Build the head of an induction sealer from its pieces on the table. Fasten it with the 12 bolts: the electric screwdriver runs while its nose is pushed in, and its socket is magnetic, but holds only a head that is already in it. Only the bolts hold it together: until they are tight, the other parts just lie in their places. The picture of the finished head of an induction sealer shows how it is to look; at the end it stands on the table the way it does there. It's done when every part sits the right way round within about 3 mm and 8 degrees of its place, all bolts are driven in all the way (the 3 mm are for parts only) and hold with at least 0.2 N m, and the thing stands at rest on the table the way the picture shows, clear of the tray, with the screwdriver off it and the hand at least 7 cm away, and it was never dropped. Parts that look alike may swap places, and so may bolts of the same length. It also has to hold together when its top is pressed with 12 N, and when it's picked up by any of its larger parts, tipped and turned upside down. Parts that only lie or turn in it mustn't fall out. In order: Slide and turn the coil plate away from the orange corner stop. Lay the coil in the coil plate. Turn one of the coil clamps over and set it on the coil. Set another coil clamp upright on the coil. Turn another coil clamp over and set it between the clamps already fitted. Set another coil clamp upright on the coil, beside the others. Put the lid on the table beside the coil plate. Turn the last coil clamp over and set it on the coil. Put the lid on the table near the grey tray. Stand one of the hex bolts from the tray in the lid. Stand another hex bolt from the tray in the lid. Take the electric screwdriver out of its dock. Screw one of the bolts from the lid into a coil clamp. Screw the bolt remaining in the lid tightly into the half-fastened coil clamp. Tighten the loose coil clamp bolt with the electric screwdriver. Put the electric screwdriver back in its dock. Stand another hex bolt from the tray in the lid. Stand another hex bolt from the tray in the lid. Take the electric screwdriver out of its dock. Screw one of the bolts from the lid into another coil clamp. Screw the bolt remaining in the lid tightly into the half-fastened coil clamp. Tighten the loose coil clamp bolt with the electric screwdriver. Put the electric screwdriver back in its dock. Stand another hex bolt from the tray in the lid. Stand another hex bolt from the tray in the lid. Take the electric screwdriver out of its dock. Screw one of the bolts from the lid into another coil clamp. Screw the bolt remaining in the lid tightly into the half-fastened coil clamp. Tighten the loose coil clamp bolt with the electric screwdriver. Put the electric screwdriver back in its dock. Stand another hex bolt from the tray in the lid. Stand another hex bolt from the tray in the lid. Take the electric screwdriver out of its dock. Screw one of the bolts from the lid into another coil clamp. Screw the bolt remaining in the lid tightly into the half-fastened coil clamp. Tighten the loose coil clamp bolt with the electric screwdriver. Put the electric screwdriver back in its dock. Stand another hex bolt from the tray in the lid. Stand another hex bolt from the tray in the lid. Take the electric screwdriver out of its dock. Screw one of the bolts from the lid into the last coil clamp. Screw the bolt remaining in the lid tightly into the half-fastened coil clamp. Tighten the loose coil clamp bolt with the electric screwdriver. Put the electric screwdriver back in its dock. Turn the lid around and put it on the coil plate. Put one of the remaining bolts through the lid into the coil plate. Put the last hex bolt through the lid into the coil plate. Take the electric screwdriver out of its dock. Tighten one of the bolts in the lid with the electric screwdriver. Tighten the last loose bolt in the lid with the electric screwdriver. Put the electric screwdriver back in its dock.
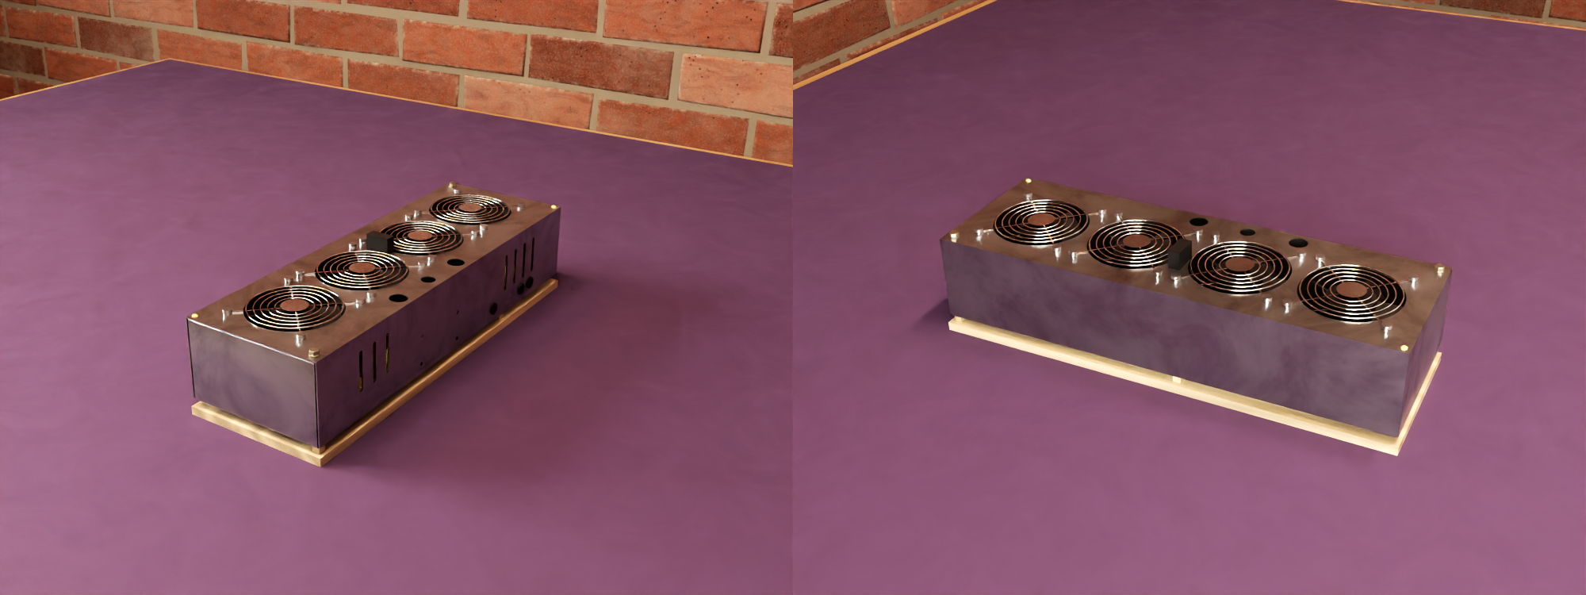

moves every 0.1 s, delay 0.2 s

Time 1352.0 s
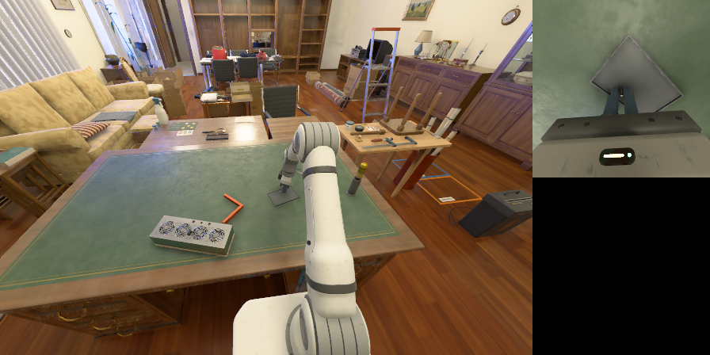C542 R528677423490599502472499404010e533560348

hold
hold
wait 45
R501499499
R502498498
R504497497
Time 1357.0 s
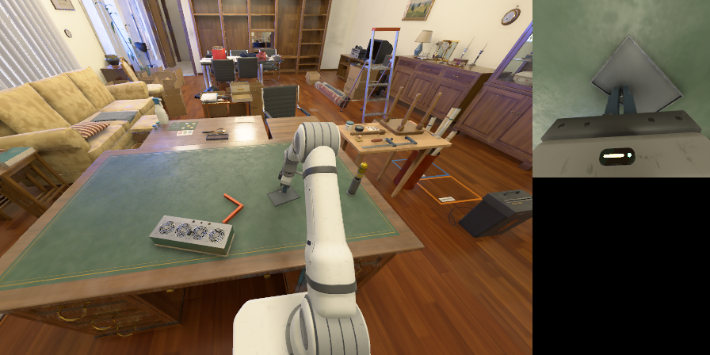C542 R528677423490599502472499404007e533560348

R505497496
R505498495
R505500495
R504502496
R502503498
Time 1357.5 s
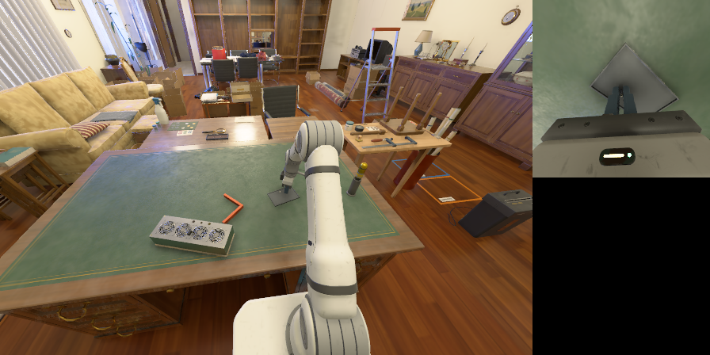C542 R530676421490599502472499404007e534558346

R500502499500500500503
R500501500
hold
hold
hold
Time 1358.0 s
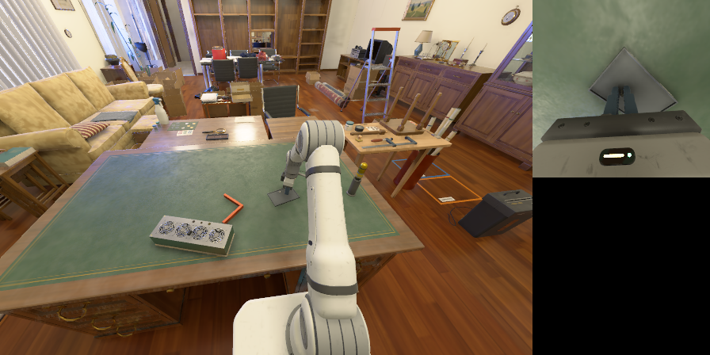C542 R531677420490599502472499404009e534558346

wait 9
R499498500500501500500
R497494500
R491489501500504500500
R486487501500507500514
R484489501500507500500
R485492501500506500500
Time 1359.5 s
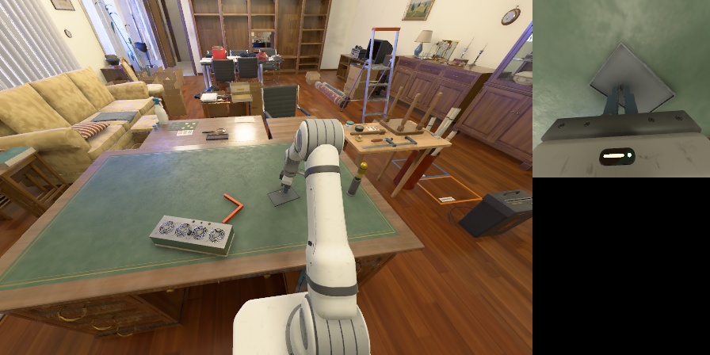C542 R528674420490599502468499405009e533557345

R491495501500504500500
hold
hold
hold
hold
hold
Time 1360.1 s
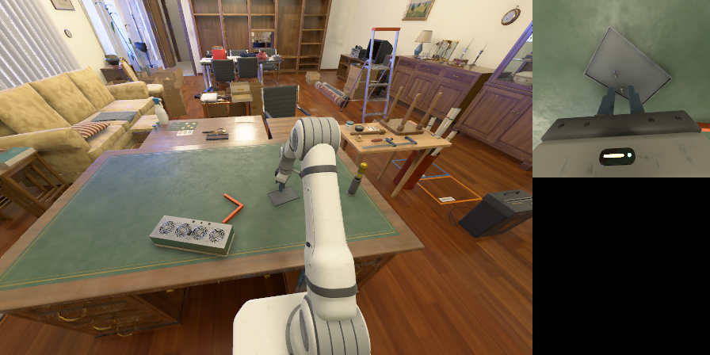C542 R524671420490599503461499408023e530555344

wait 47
R500500500500500500497
R500501500
R499502500
R499503500500500500497
R499505500
R500506500500501500497
R500507500
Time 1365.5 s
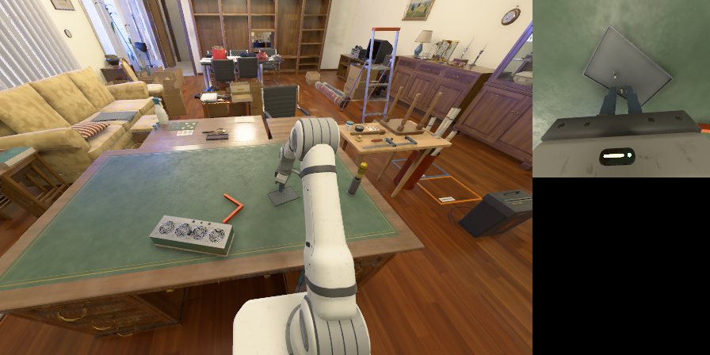C542 R523672421490599503461499408018e530556344

R500508499500500500497
R500509499
R500507500
R500504500
hold
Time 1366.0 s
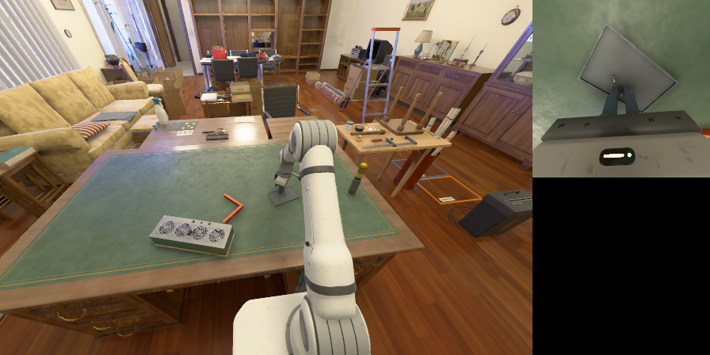C542 R523676420490599503460499408012e530558346

hold
R501501500500500500497
hold
hold
R500501500500500500497
hold
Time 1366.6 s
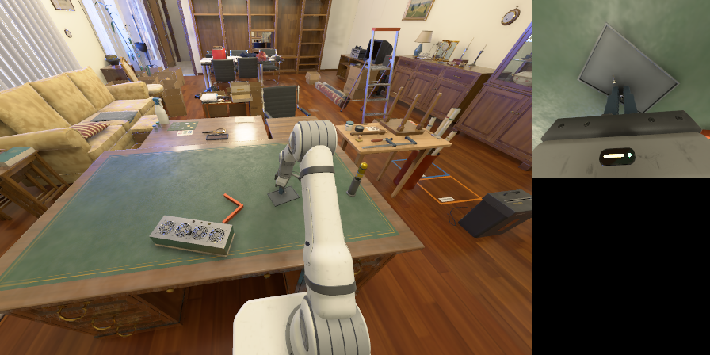C542 R524677421490599503460499408008e530558347

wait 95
R500498499
R498494499
R494488496500498499500
R488484491498495498500
R480484485497492496500
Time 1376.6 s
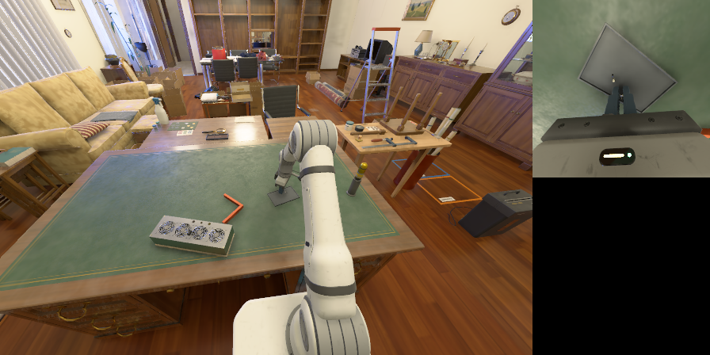C542 R522674420490599503461499408007e529556345

R472485480496489495500
R466487475495485493500
R462489472494483491500
R460490471494483490500
R460490472495483490500
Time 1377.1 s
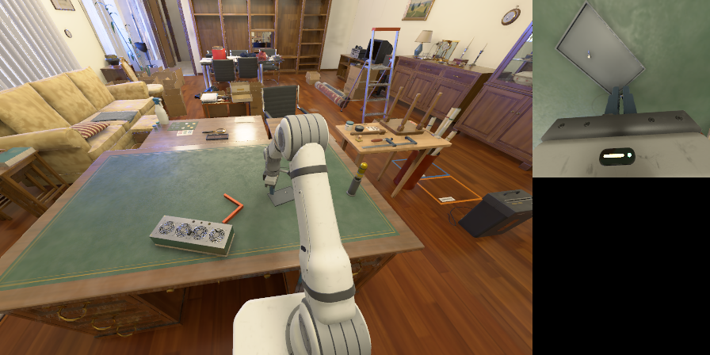C542 R506667408502600494483494402007e518551339

R460490473496482490500
R459491473496482489500
R459492473497482488500
R460493473498482488500
R461495474499482489500
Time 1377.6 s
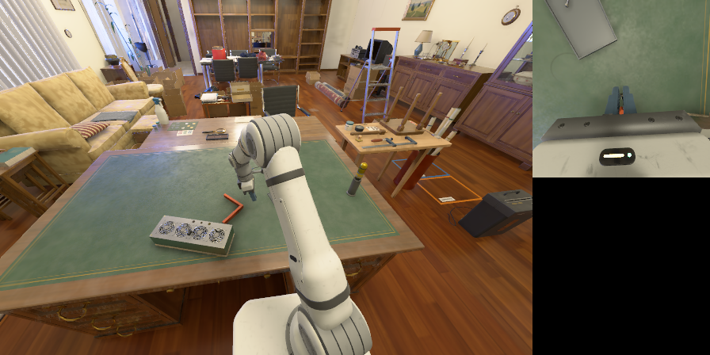C542 R482662393525596492515488402007e501549330

R460496475500481488500
R459495475501481488500
R459495474502482488500
R459495474504483488500
R458495475505483489500
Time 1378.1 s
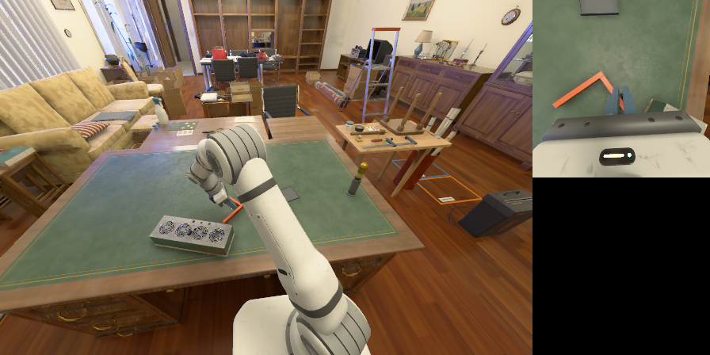C542 R462660380545589503542482411007e487551322

R458494475505483489500
R457492475506484489500
R457494475508484490500
R457495475509484491500
R457496475509485492500
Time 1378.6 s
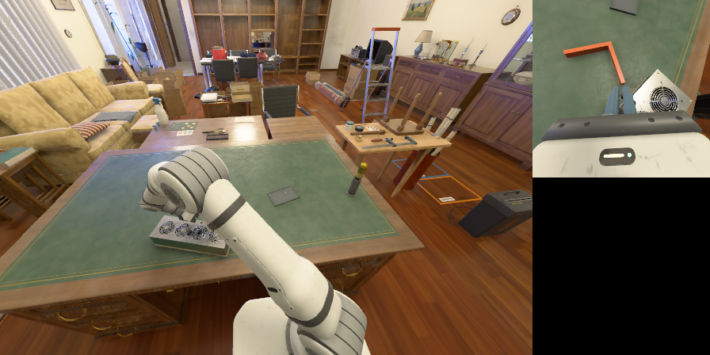C542 R435657364559574532565480427007e467557306

R456496476510486493500
R455497476511487493500
R454497474512487494500
R454498474512488496500
R455498475513489497500
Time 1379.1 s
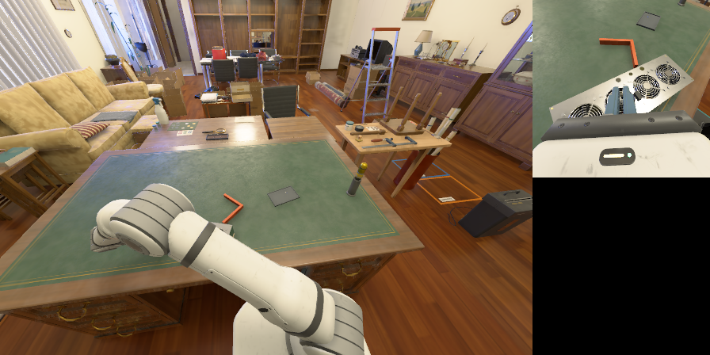C542 R413655350557559557579482441007e455565294

R455499476513489498500
R455500475513490500500
R461501477512492501500
R467503480511494501500
R476502485508495502500
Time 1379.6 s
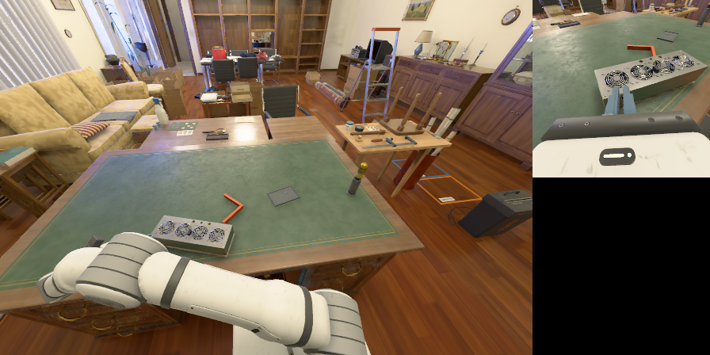C542 R389655336545541579588491454007e444580280

R485501490505497502500
R493500496
hold
R500500500500499500500
hold
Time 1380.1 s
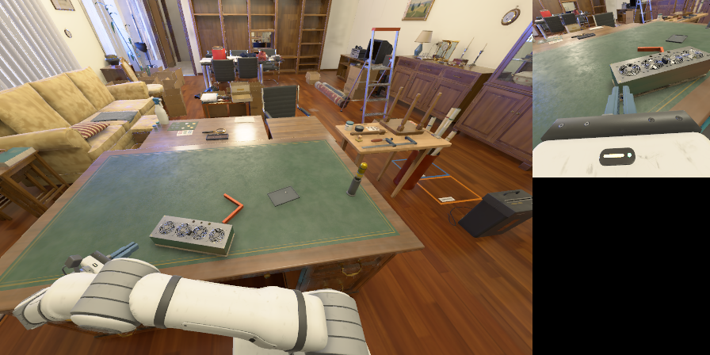C542 R380656329540533585591498458007e440591274

hold
hold
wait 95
R501499504
R503499508
R505499515
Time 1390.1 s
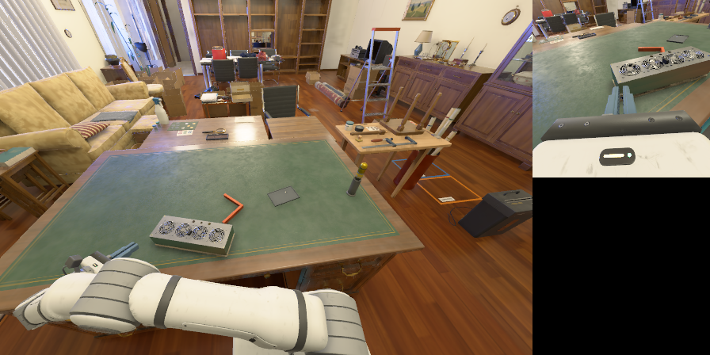C542 R380655330539533586591498459007e440590274

R507499519
R508499522
R508500522
R507501519
R506502514
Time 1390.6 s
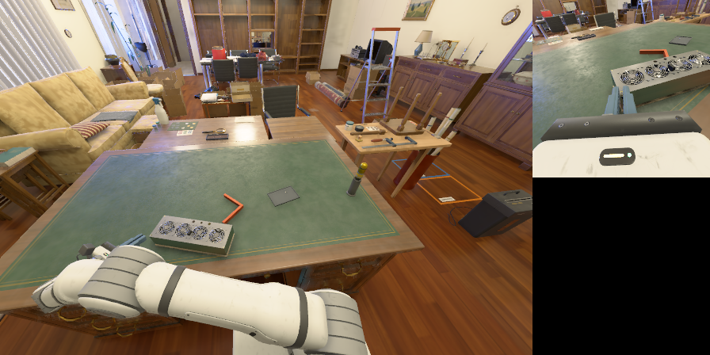C542 R383655340539533586591498459007e441587279

R503502508
R501501504
hold
hold
hold
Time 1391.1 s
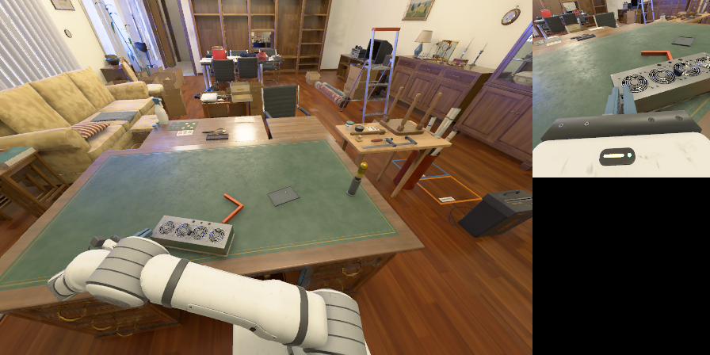C542 R385656344539533586591498459007e442587282

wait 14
R501500500
R501501500
hold
R500501500
R500501500
hold
R500501500
